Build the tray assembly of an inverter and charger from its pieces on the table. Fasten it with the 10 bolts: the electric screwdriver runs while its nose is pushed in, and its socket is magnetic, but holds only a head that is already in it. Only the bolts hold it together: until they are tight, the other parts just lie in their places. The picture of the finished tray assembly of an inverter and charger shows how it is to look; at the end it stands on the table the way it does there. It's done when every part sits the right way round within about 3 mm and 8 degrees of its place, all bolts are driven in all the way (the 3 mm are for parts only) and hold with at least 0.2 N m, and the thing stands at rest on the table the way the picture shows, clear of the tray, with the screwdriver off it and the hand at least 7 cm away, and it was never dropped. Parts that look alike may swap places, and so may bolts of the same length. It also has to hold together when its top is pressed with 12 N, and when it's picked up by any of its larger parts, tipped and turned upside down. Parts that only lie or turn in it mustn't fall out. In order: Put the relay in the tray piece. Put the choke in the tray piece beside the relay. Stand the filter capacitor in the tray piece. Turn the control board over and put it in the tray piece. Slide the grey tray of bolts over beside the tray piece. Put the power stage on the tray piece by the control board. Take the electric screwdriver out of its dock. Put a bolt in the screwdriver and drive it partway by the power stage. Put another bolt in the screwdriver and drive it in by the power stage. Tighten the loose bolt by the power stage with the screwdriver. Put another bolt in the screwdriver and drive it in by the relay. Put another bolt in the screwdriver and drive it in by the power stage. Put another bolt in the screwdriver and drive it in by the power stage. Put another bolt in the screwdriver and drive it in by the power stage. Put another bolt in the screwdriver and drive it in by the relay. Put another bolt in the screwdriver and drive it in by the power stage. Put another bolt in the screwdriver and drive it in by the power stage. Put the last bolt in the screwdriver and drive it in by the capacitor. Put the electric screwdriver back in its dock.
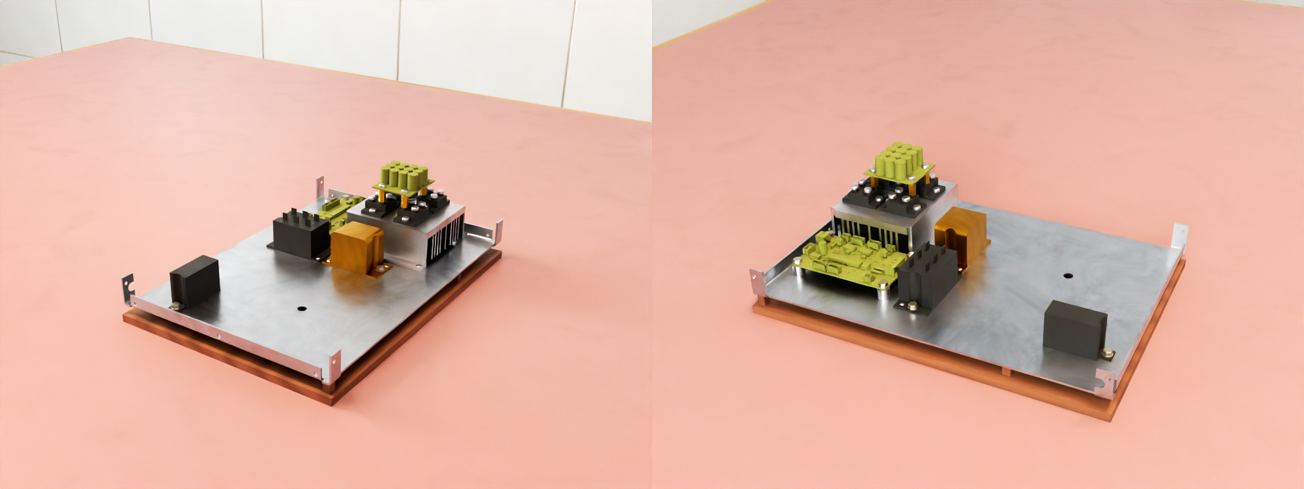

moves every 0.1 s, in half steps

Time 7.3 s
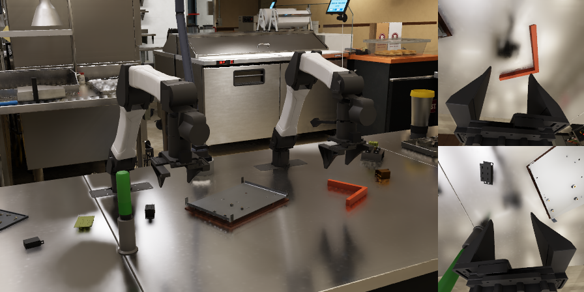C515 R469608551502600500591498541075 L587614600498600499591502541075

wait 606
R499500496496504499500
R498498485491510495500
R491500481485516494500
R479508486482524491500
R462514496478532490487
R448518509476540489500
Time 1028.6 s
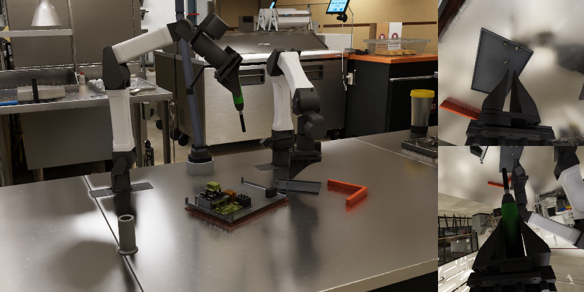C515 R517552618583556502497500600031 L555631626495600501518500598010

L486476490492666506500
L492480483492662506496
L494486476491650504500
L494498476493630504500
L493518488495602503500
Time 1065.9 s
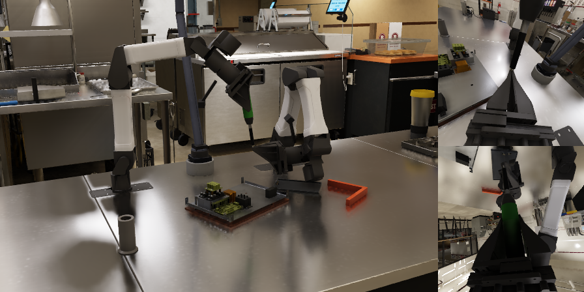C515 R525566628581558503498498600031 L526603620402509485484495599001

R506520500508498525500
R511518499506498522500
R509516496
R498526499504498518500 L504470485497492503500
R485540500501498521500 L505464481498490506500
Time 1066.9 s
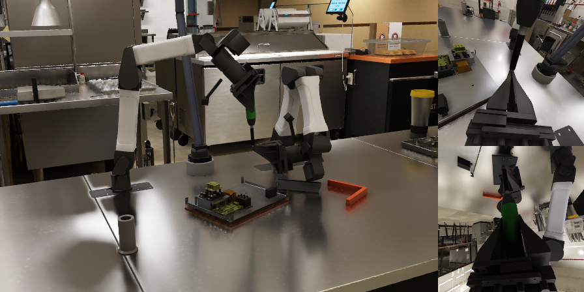C515 R528568628576565505497496600031 L526603620402509485485496599001

R504514499498500508500 L506490487506492508500
R512490501499500498500 L504498493509494506500
R516480500500500494500 L501502498511496507500
R518478501500500492500 L501502498
L501500498
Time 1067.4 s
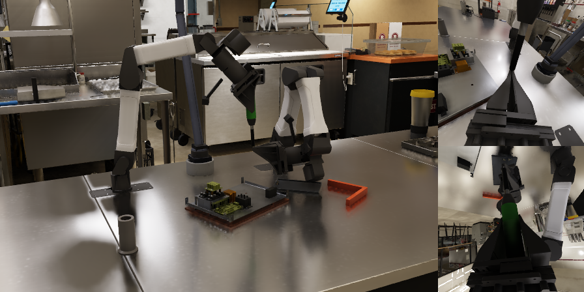C515 R528567627576565504497497600031 L526604620402509485485496599001

hold
L501498498
hold
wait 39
L501498498507498504514
L501498498507498504508
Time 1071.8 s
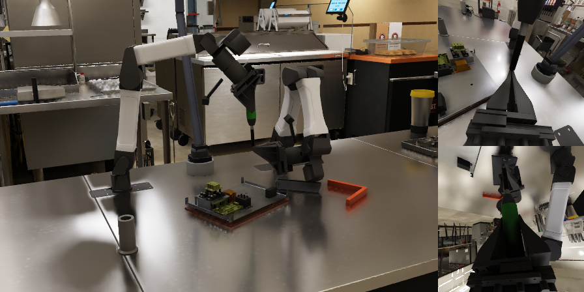C515 R528567627576565504497497600031 L526604620402509485485495599008

hold
hold
R510474501
R499470502502500492500
R490470499502500499500
R483474495501500504500
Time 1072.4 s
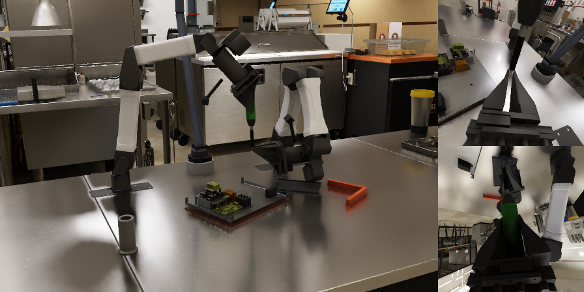C515 R527567627575566504497497600031 L526604620402509485485494599009

R480478488501500513500
R489482478499500518500
R499492466498504524500
R508506456498506529500
R512516449498508531500
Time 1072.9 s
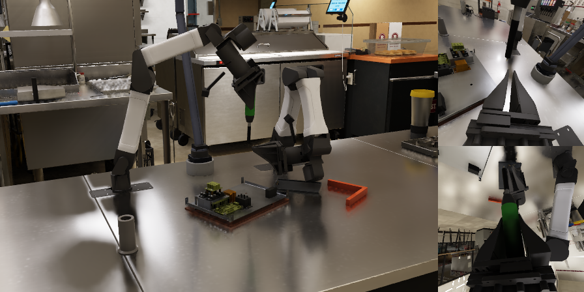C515 R528565623568573502501497600031 L526604620402509485485494599009

R512518439499510527500
R512516426501512521500
R503512405500518515500
R496492387499522502500
R486450370496526482500
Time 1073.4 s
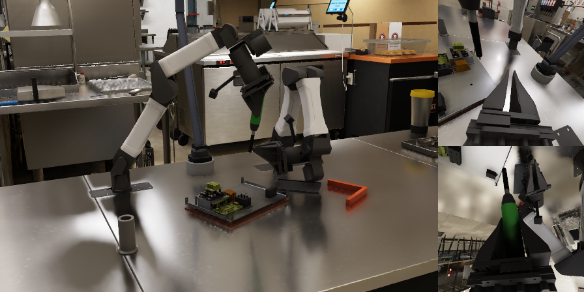C515 R531567606561579493514498599031 L526604620402509485485494599009

R479410366492526467500
R479378370488526451500
R481356385485522442500
R486352407482516437500
R487386426482512443500
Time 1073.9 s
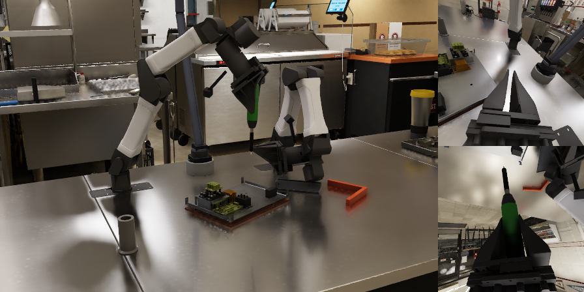C515 R525558583568570477532499595031 L526604620402509485485494599009

R492442444484508458500
R500492454488506470500
R505522460488506474500
R498536462488506476500
R486538461488508476500
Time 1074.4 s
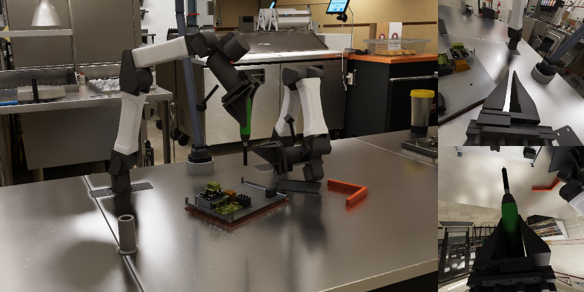C515 R519571576566570473539500592031 L526604620402509485485494599009

R478528465486510475500
R483514472487512472500
R493504486489510472500
R511496499489506472500
R519488505491502473500
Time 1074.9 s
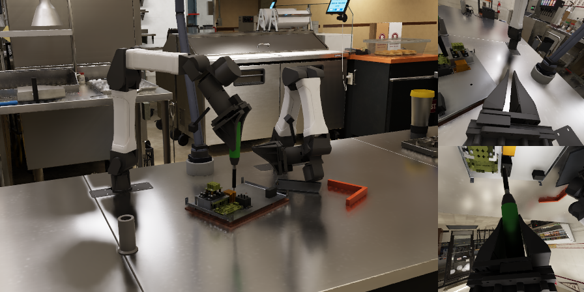C515 R513586576564571471542499591031 L526604620402509485485494599009

R523482508490502475500
R521474506
R521464506490502477500
hold
R518450495
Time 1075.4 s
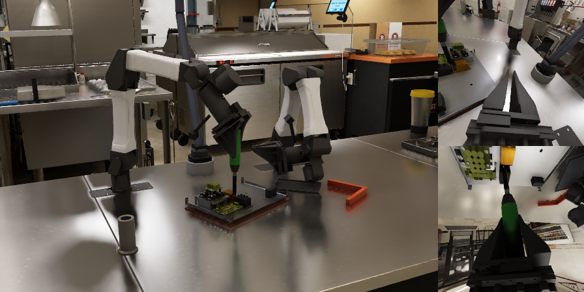C515 R514591578564571472541499591031 L526604620402509485485494599009

R516448494
hold
hold
hold
hold
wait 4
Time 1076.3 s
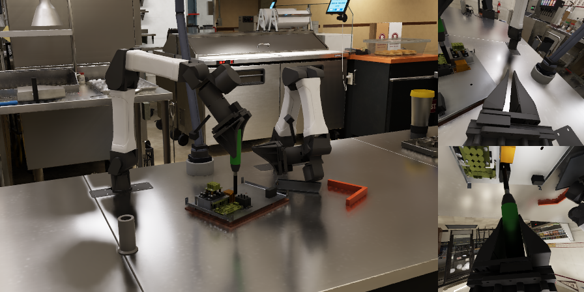C515 R514590578565570471542499591031 L526604620402509485485494599009

hold
hold
hold
hold
hold
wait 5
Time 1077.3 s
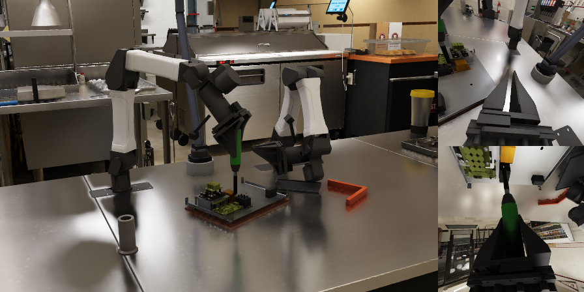C515 R514590578565570471542499591031 L526604620402509485485494599009

hold
hold
hold
hold
hold
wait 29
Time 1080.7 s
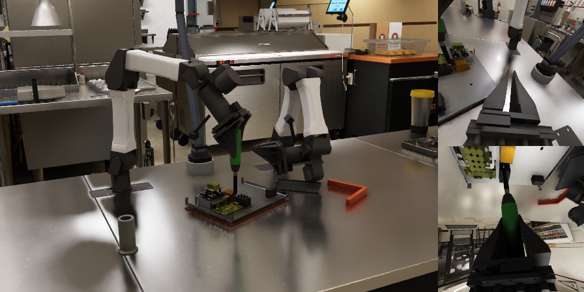C515 R514590578565570471542499591031 L526604620402509485485494599009

hold
hold
hold
hold
hold
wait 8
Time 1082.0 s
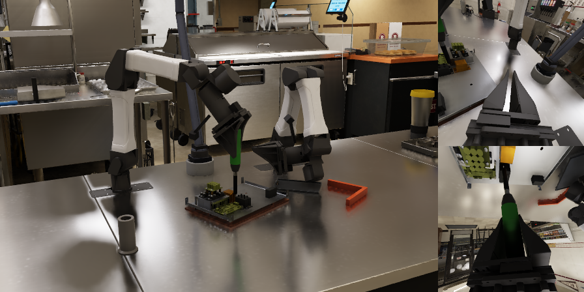C515 R514590578565570471542499591031 L526604620402509485485494599009

hold
hold
hold
hold
hold
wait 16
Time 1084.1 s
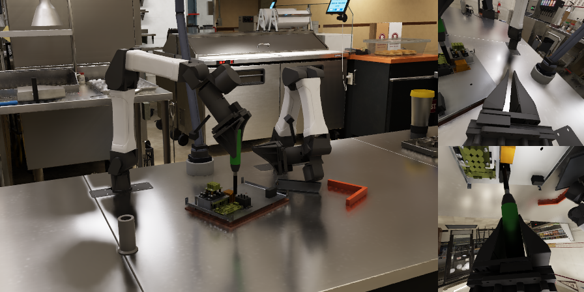C515 R514590578565570471542499591031 L526604620402509485485494599009

hold
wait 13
R516454496
R515458498
R515462500
R512464501
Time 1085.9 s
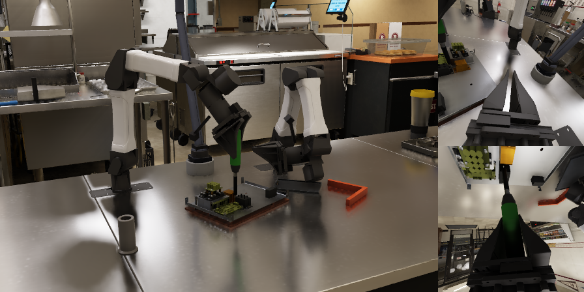C515 R514591578565570471542499591031 L526604620402509485485494599009

R512464501
R513462499
R513460497
R516458496
R516456496
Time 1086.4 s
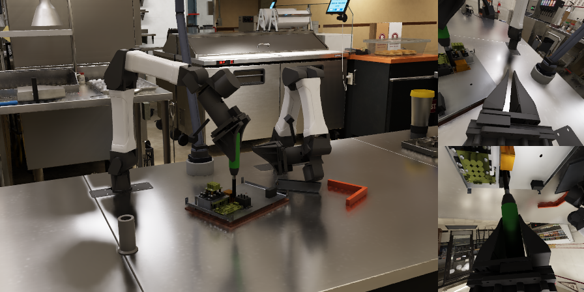C515 R513594579565571471541499591031 L526604620402509485485494599009

hold
hold
hold
hold
hold
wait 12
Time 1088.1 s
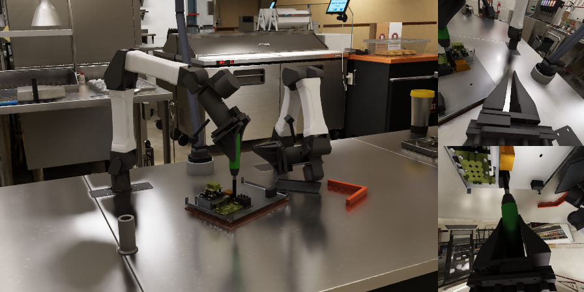C515 R513594579565570471541499591031 L526604620402509485485494599009

hold
hold
hold
hold
hold
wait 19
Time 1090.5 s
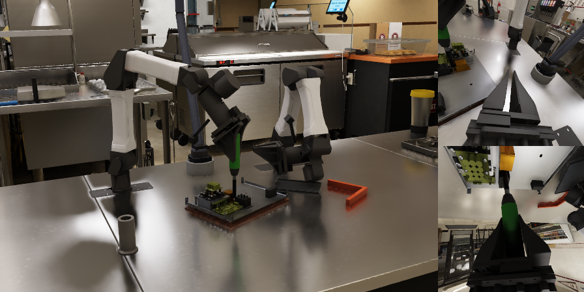C515 R513594579565570471541499591031 L526604620402509485485494599009

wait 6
R516452494
hold
R516456496
R516458496
R515460498
R515458498
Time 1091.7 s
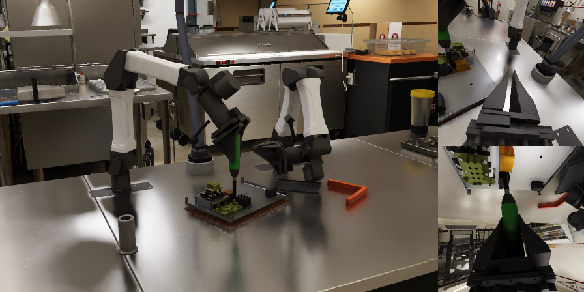C515 R513595580565571471541499591031 L526604620402509485485494599009

R516456496
R516454494
R517454492
R515456492
R515458492
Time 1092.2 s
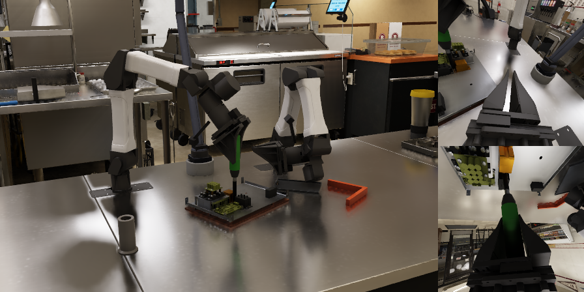C515 R513595580565570471541499591031 L526604620402509485485494599009

R515460492
hold
R513456489
hold
hold
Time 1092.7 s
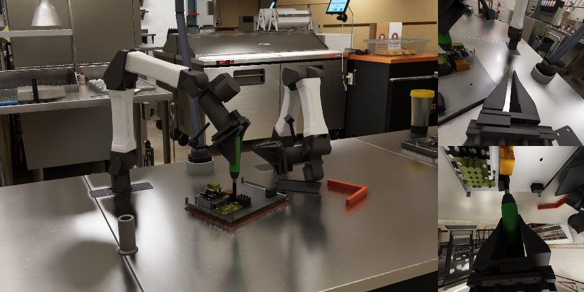C515 R513597580565570471542499591031 L526604620402509485485494599009

R512460493492502483500
R509472496495500488500
R507478496496500491500
hold
hold
hold
hold
hold
hold
hold
hold
R507476496
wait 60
L501500498503498503500
R512472493495500488500 L502506501500502500500
R515468490 L505514505493506496500
R504486495497500495500 L507524514484512491500
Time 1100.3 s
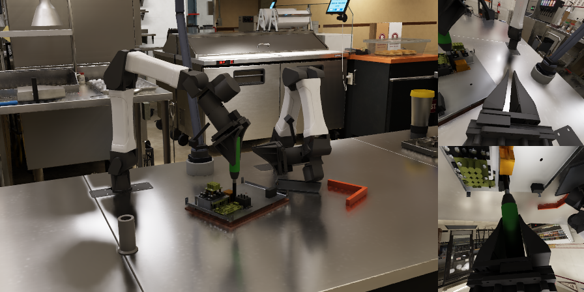C515 R513597580565571471542499591031 L526604620402509485485495599009

R489512501503500505500 L504532524475518485500
R475542510506500516500 L498530537458528478500
R461570514511500528500 L490526553441540472503
R450586517513500537500 L483526564426550465503
R439600519516500542500 L481526571415560462495
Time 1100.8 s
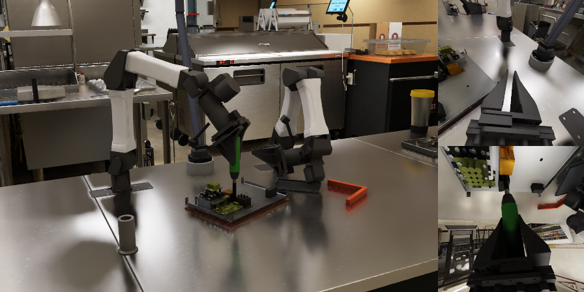C515 R513598580565571472541498591031 L524608627402517498501516599012

R437602520515500543500 L484528574407566460500
R437600520515500543500 L493536571407570460495
L505548566409572463500
L513556558411576463500
L522562549412578464500
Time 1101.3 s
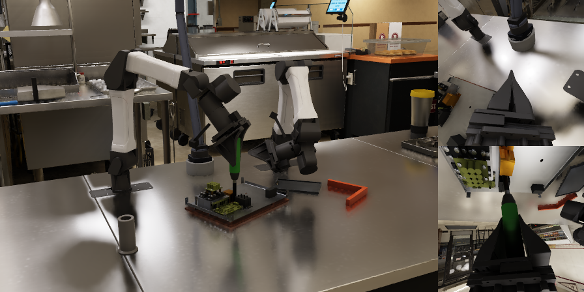C515 R513598580564572473541498591031 L522612639411540521541553574000

R437594518 L531564539412580464500
R438594521 L541564526412580466500
L550562514414580466500
L556558499416582467500
R439592519 L559556487416584467500
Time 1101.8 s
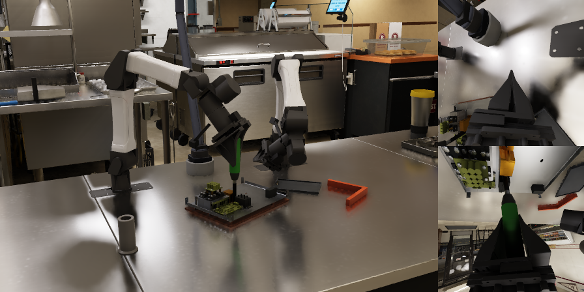C515 R513599580564572473541498591031 L526620645431565533573565523000

L561550473418586467500
L562544461418586467500
L564534447420586468500
L563526434420586466500
R441590517 L563516422420586466500
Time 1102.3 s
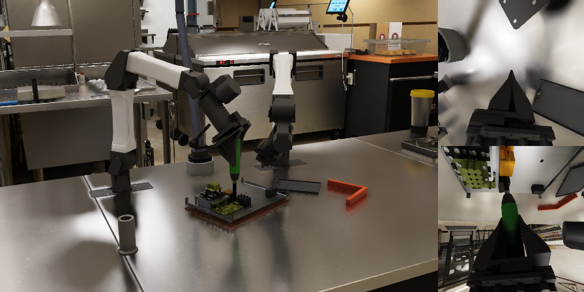C515 R513599580564572473541498591031 L534627642459586529578550463000

L561508413423586464500
L555498405427586464500
R443588518 L546492399431584463500
L534494406439576465500
L526500420451568468500
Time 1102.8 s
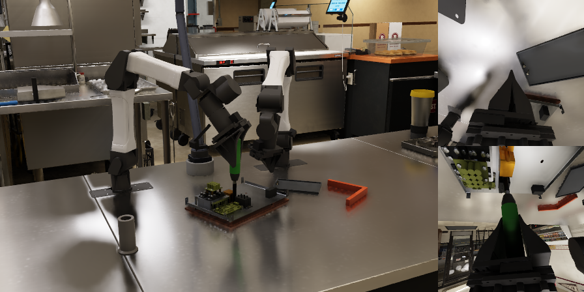C515 R513599580564572473541498591031 L541628631484598510556518419000

R443586518 L521514439464552474500
L516528457479540480500
L515536475488526484500
R443584518 L515540492497518487500
R444584516514500539500 L511536499
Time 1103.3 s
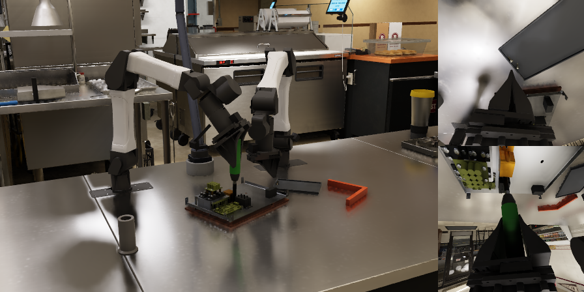C515 R513599580564572473541498591031 L542631626494600503541505409000

L508528500
R446582516
hold
hold
L505512497
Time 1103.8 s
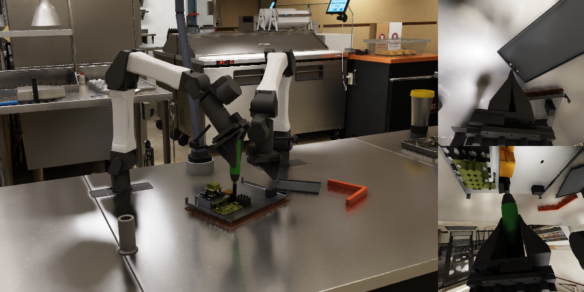C515 R513599580564572473541498591031 L543633626495600503540504409000

hold
hold
hold
hold
hold
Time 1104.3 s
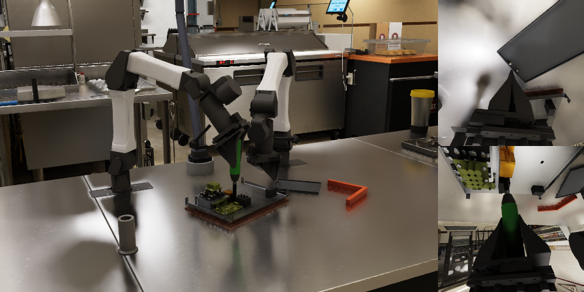C515 R513600580564572473540498592031 L543633626495600502540504409000

hold
hold
hold
hold
hold
hold
hold
hold
L506512500501504496500
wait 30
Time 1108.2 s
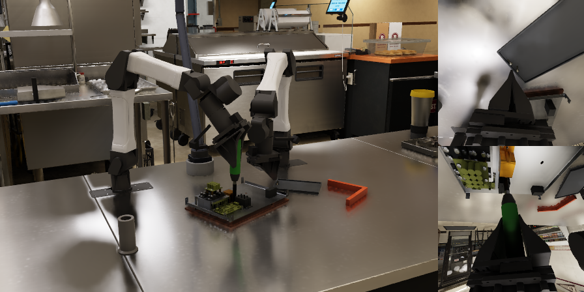C515 R513600580564572473540498592031 L543633626495600503540504409000

hold
hold
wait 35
R453564514511502530500
R470526511505500514500
R488488505499500498500
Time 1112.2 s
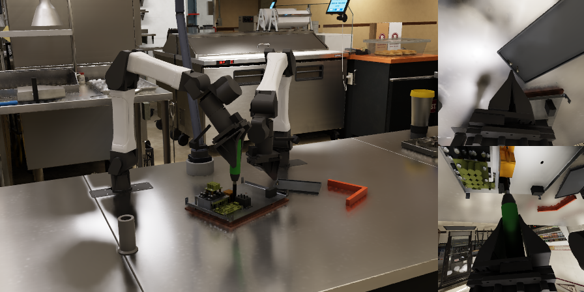C515 R513599580564572473540499592031 L543633626495600503540504409000

R506452500494500484500
R516430494490500475500
R519420493490500468500
R516414494491500466500
R509414498
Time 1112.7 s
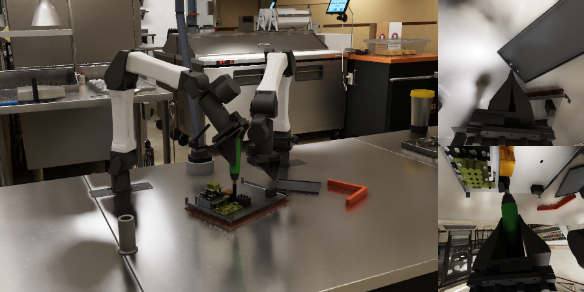C515 R513597579565570472540500592031 L543633626495600503540505409000

R503424503493498473500
R499450504499496487500
R495464509503494497500
R488446522501492496500
R478410535500492492500
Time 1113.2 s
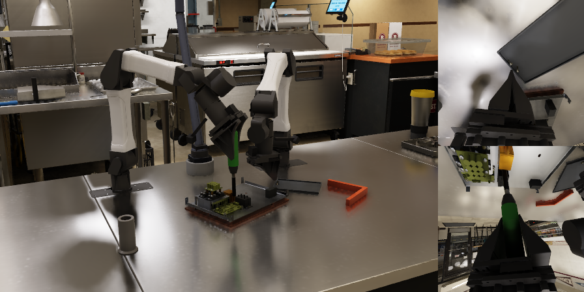C515 R512592581568568472539499592031 L543633626495600503540505409000

R464384550502490486500
R440366567505490483500 L506506500501496496500
R424354581504488478500 L507498504504480495500
R414350587503486474500 L507490506504458493500
R407358589501484473500 L504484507506436491500
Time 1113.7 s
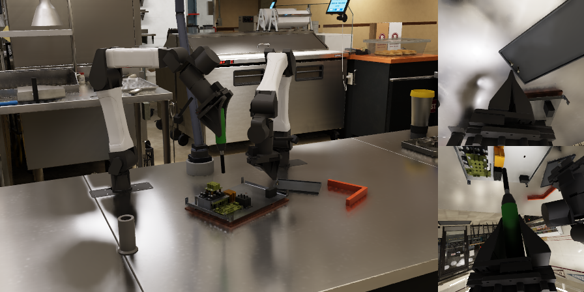C515 R502575591572564475535497594031 L543633627495600503547505412000

R402372585501484473500 L501476502506418491500
R406388578501486475500 L500472494505404491500
R420404565501486475500 L497472487502400492500
R438420552 L497476481502404494500
R457436536503492482500 L499490481502416494500
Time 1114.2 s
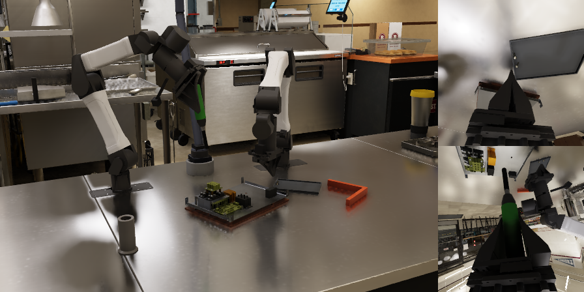C515 R487561602580557479528496596031 L542629624495600501582505444000

R474450526502492484500 L502512486501434496500
R486458521 L504528495504452495500
R491460516 L504536501
R494458515 L503538505503480497500
L504534507
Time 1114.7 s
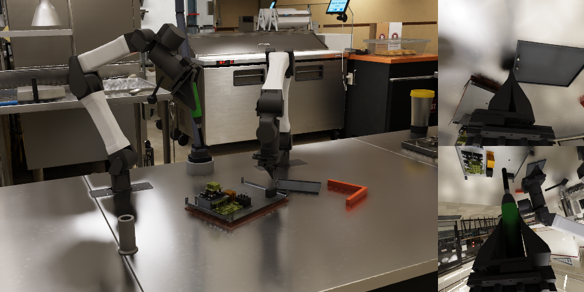C515 R485560603580558481527495596031 L541631624495600501593505463000

L505526504503490497500
L504520499
hold
hold
hold
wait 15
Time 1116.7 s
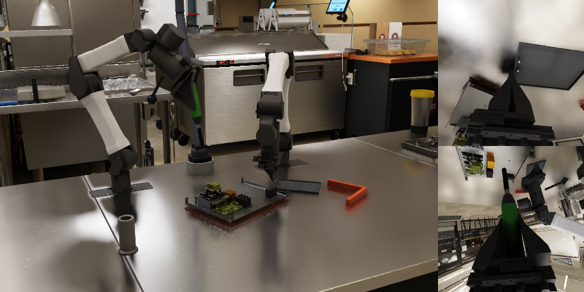C515 R485560603579558481526495596031 L541633624495600501593505465000

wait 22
L506516500
L505520497501496498500
L505524495
L505528497
L506528500
L508526502503496497500
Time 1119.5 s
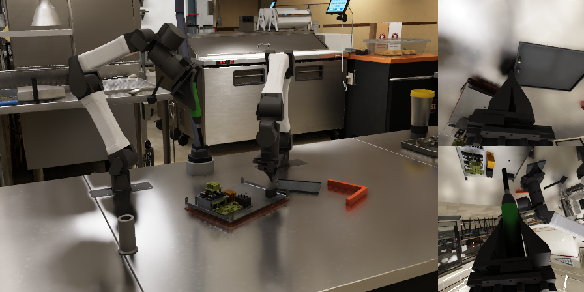C515 R485560603580558481526495596031 L541634623495600501593505465000

L508522502
hold
L508518502
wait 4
R499458510 L509514498501500498500
L510512492499502498500
L514508485497504497500
L517504476495504496500
L522504473
L528506472
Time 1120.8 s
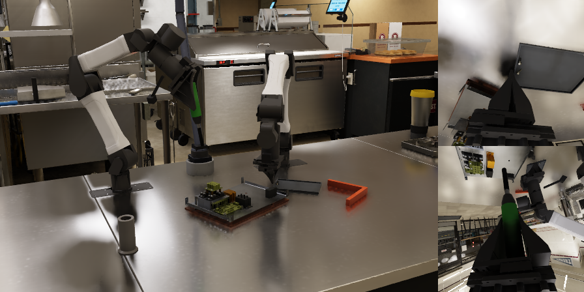C515 R485560603580558481526495596031 L541635623494600502593506465000

L533502478497502495500
L532498488502502492500
L526484497502502492500
L514470504500502492514
L504464501502502492507
